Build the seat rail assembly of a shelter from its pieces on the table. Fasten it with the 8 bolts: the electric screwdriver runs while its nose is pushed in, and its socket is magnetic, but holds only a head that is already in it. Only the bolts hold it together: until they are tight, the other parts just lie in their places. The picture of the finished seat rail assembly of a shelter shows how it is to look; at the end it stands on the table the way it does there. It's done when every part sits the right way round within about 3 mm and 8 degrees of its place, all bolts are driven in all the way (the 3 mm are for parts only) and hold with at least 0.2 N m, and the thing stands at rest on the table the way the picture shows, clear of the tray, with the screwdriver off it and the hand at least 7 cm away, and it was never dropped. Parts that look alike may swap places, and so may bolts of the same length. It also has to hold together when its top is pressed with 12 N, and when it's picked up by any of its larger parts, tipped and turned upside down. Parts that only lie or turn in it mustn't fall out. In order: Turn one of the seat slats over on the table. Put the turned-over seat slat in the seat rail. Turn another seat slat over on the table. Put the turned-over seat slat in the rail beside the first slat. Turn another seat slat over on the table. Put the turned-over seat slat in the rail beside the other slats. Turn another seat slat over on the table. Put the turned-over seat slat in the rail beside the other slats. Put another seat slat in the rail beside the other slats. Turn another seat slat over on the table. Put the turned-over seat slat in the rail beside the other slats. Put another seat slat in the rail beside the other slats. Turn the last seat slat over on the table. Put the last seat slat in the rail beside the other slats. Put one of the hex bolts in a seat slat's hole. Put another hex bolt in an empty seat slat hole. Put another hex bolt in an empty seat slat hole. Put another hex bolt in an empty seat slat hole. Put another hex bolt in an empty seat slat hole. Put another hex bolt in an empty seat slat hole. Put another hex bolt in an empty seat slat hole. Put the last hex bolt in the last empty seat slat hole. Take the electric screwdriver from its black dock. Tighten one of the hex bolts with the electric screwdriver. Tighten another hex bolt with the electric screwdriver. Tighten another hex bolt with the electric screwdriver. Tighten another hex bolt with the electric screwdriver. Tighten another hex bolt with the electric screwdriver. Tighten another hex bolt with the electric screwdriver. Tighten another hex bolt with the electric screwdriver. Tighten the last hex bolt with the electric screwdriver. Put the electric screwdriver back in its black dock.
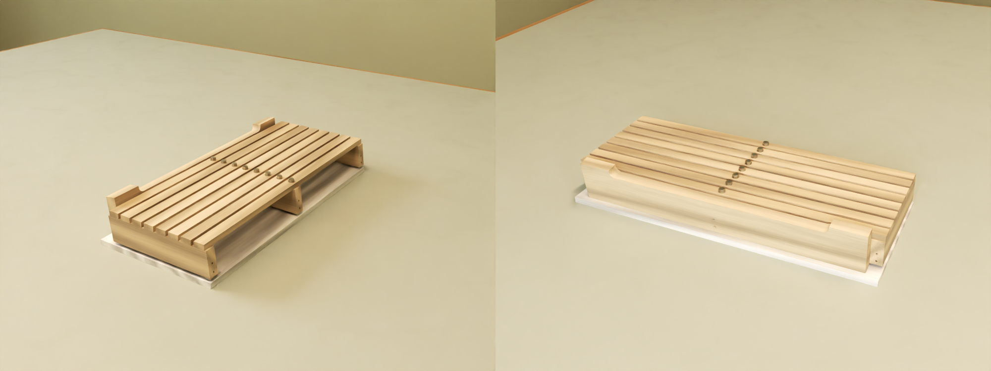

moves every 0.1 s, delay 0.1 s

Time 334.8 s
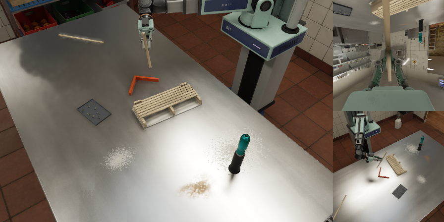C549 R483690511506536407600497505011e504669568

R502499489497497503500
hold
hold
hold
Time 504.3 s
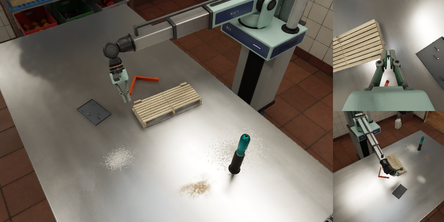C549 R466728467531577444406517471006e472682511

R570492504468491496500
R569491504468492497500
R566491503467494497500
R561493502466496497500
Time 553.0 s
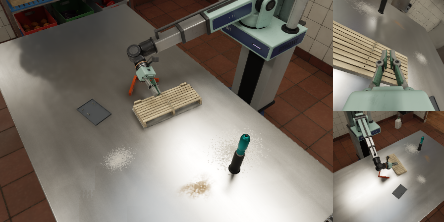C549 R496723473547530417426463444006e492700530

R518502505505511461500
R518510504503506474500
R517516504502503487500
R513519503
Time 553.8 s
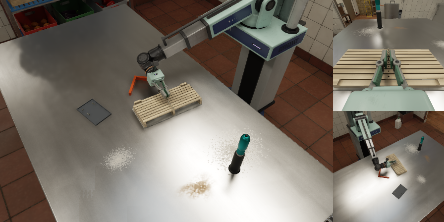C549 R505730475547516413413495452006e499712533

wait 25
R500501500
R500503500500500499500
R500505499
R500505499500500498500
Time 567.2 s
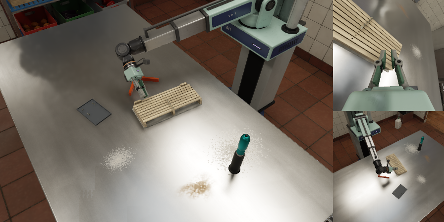C549 R474728473542556429464438430013e473692523

R443507497504473540500
R443507495505471538500
R443506493506468537500
R443507493507466535500
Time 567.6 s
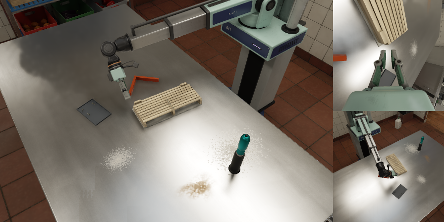C549 R454730471533577445518438424013e458684513

R442507495508465533500
R442508498509463530500
R442508499510462528500
R443508499511460526500
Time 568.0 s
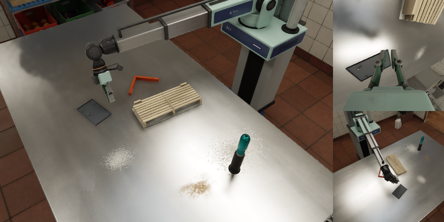C549 R437732470523590463563457435013e448680504

R444508499513460524500
R446507498514461521500
R450506497514463518503
R457504496513468514503
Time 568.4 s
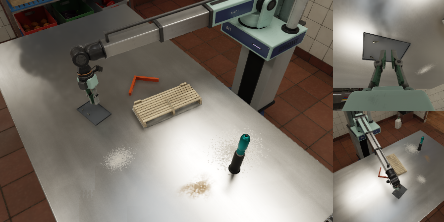C549 R418735469509598484594486469013e436677492

R466503497511474510503
R475501498508481507503
R484500499506488504496
R491500499
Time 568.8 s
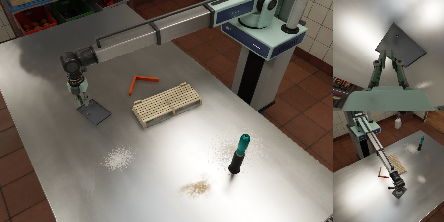C549 R407736468500600498600499497016e429677482

R496500499502497501500
hold
hold
hold
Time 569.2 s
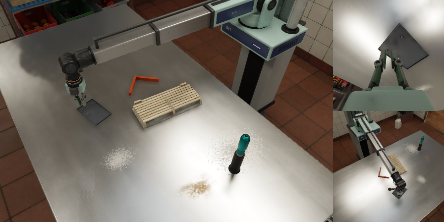C549 R406735468499600501600501501012e427677480

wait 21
R500500500499500500504
R500501500499497500500
R500502499500491500503
R499503498500481500500
R499503496500471500500
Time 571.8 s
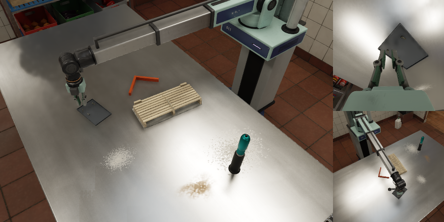C549 R406736468499600500600501507015e427678480

R498504496500462500500
R499505495500457500504
R499507495500457500500
R499508496500461500500
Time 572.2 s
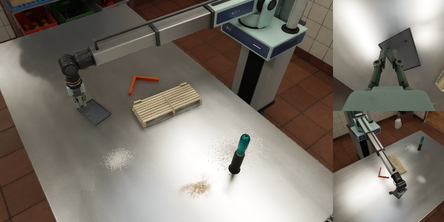C549 R405737467499600500590501543018e427679479

R499510497500471500500
R500513498500483500500
R501513499
R501512500
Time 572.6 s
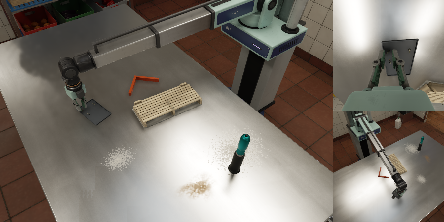C549 R405741466499600500568500574019e427683478

R502508502
R503504504
R504502505
R505502506
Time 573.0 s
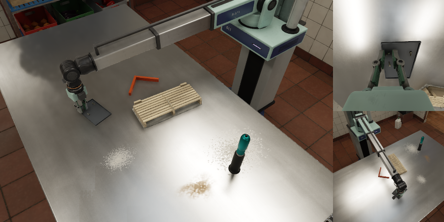C549 R406743466499600500567501574020e427684479

R504499505
R502493503
R500489502500507500500
R500488501500518500497
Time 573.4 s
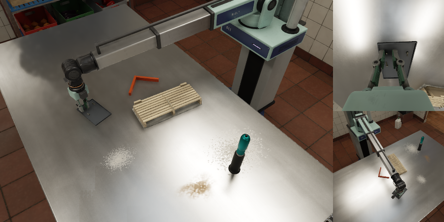C549 R407742468499600500567500574019e428683480

R500489502500529500500
R500491503500538500495
R501491504500542500506
R501492505500543500500
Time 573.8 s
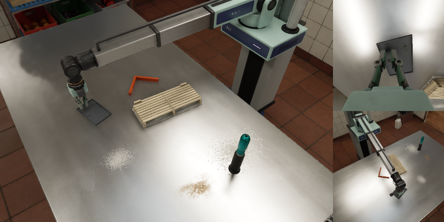C549 R407738468499600500588501547014e429679481

R501493504500539500500
R500494503500534500500
R500495502500526500500
R500496502500519500503
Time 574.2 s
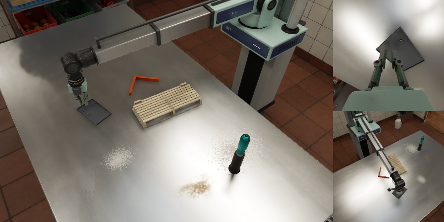C549 R407736469499600500600501504014e429677482

R500497501500512500503
R500499501500506500495
hold
R500500500
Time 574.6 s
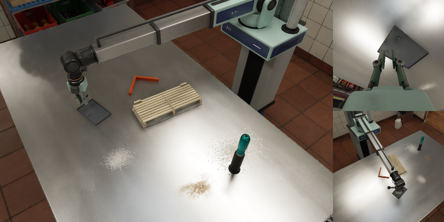C549 R407735470499600500600501490017e429677482

hold
hold
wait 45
R499500500500498500500
R498500499500494500500
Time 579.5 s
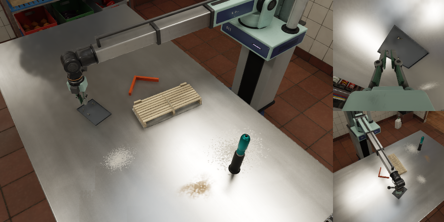C549 R407735470499600500600501490012e429677482

R497501497500490500500
R496501496500486500500
R496500495500485500500
R497500496500487500500
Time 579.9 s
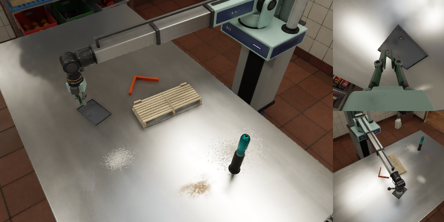C549 R406735469499600500600501505012e428677481

R498500497500490500500
hold
hold
hold
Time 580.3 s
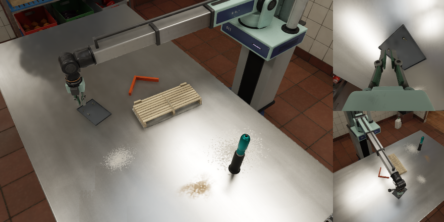C549 R405735468499600500599501513012e427677480

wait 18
R500503500
R500507501
R500511501
R499514501
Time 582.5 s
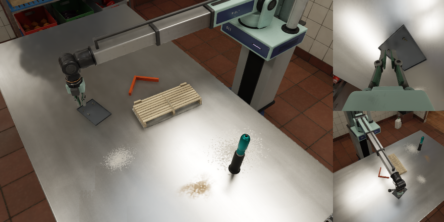C549 R405737468499600500599501513012e427678480

R500514500
R501513499
R501511499
R501510499
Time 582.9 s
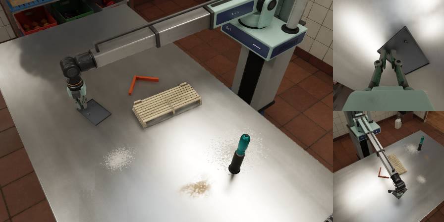C549 R405742468499600500599501513012e427683480

R500508499
R500506499
hold
hold
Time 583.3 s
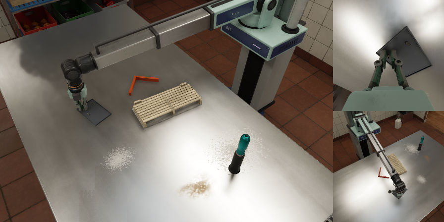C549 R405744468499600500599501513012e427685480

R500501500500500500488
hold
hold
hold
hold
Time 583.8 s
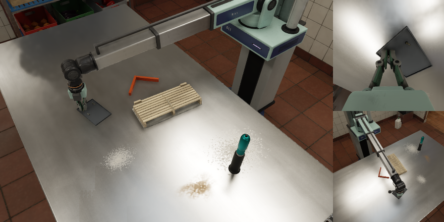C549 R405744468499600500599501513006e427685480

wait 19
R500499500
R501491500
R504481500
R512470501
R521465503499503499500
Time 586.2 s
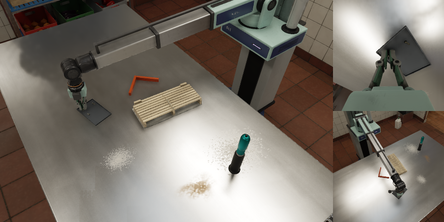C549 R406740468499600500599501513006e429680480

R526471504494514495500
R528481503489527490500
R534490503486536486500
R541494502486540483500
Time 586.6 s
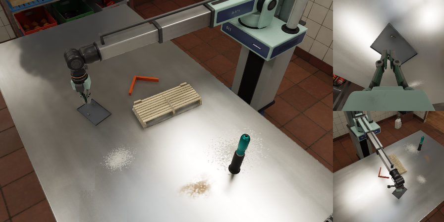C549 R415731469505600492600495494006e434674487

R547495503487541481500
R550495504488541478500
R552494505489540476500
R553494506490538474500
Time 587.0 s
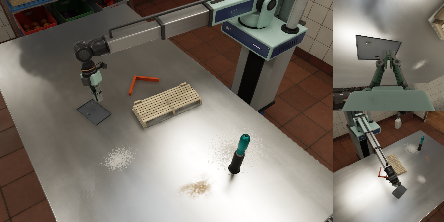C549 R428730470516595474586474457006e441675496

R553494507491537472500
R553494506493536470500
R552494505494534467500
R551494504495533466500
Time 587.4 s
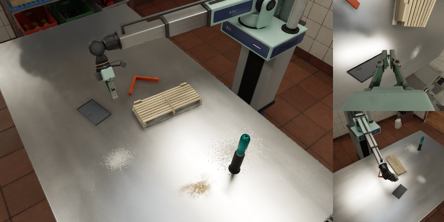C549 R448728472529582452541443428006e456680511

R550495504496531464500
R550495504497530463500
R551496504497527461500
R552497504498525460500
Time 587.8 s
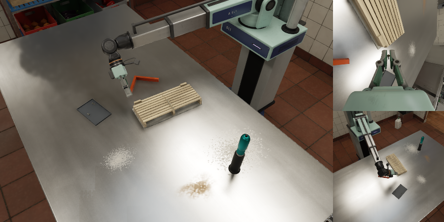C549 R465726473539565435486434426006e468687521

R553497505499523459500
R553496505500521458500
R552495506501519457500
R549495505501517456500
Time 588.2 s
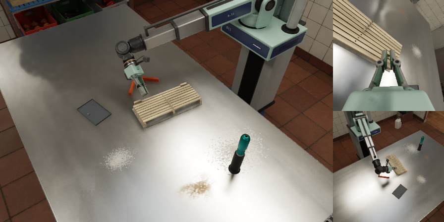C549 R481725475545546424444448436006e478694528

R541496505501514455500
R532498505501512458500
R525506505501508470500
R522515505501504483500
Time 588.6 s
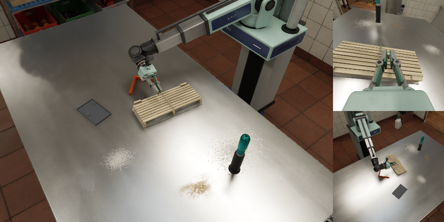C549 R497724477548520414414491450006e493706535

R517519504
R510518502
R504511501
R501506500
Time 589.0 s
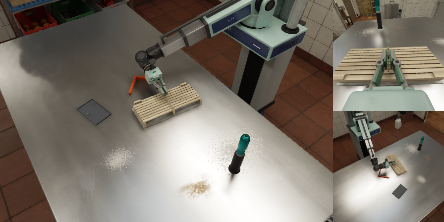C549 R503730478547516413412500452006e497712536

hold
hold
hold
hold
hold
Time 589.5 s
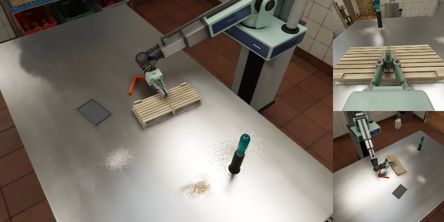C549 R503731478548516414412500452006e497713536

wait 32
R500502500
R501504500500500499500
R500506500
R500506500
R500505500
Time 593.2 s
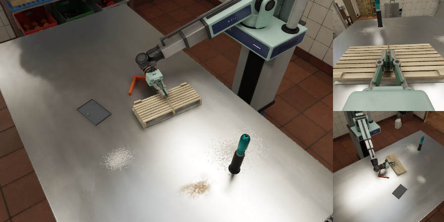C549 R503733478548516414412500452006e497714536

R500504500
R500503500
hold
R500503500500500500500
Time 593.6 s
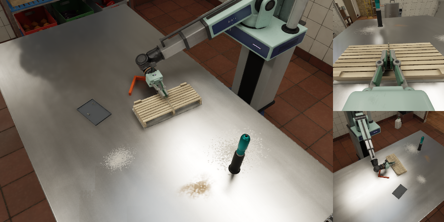C549 R503733478548515413412500452006e497715536

hold
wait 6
R499502500
R498502500
hold
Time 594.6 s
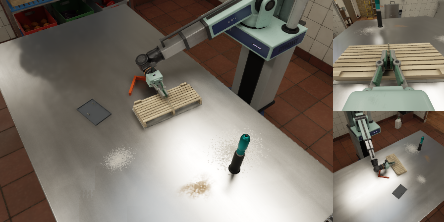C549 R503733478548515413412500452006e497716536

R499502500
hold
hold
hold
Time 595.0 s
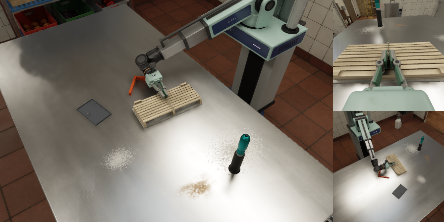C549 R503734478548515413412500452006e497716536

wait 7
R500501500
hold
R501503500
hold
hold
R500501500500500500514
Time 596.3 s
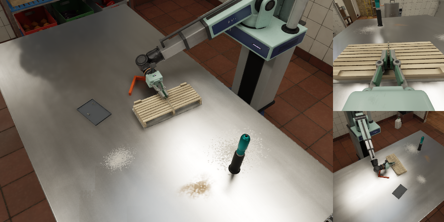C549 R503735478548515413412500452006e497716536

R500501500500500500507
hold
hold
R500498500
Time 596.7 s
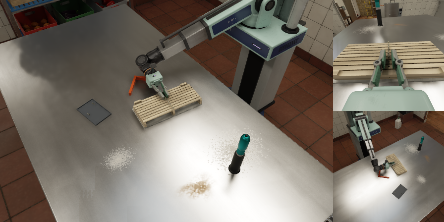C549 R503735478548515413412500452013e497716536

R499494500
R499490500
R499489500
R500491500
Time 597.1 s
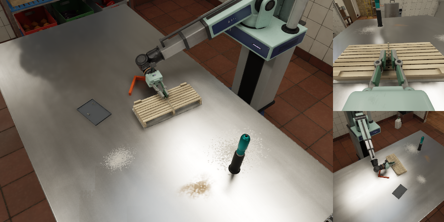C549 R503733478548515413412500452014e497715536

hold
hold
hold
hold
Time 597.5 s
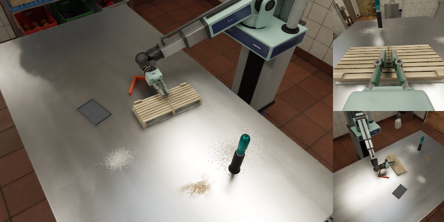C549 R503731478548515413412500452014e497713536

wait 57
R499497500
R497488499
R490481497502499502500
R478482494508497508500
R463488490514496515500
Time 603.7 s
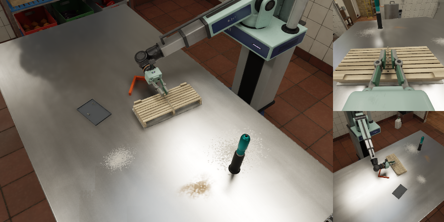C549 R501727478548517414413500451013e494707535

R447498488519494520500
R436505487521493522500
R430510486523493523500
R428512486523493523500
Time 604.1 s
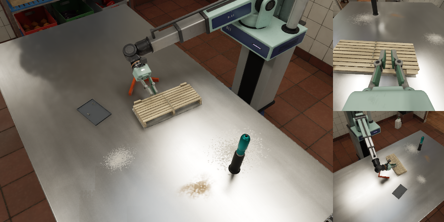C549 R483726474547546424418492444013e476694524

R430510486524493523500
R431508486524492523500
R432508486524492523500
R431509486524492522500
